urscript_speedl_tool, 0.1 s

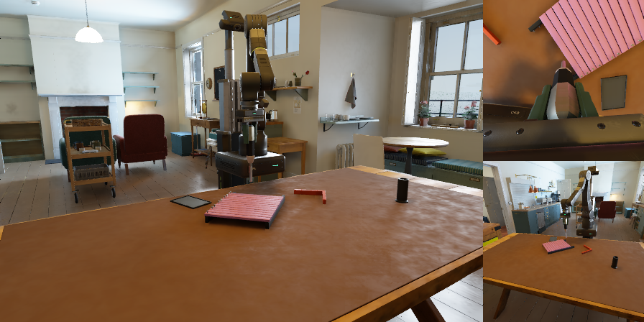R 32 163 1307, 1 100 0, -72 0 -69, 33. Base. Camera 415, 0 19 98, 100 1 0

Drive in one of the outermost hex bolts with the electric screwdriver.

speedl(in_tool([-0.139, 0.099, 0.039, -0.04, 0.01, -1.08]), a=5)
rq_move(254)
set_base([0.000, 0.000, 0.00])
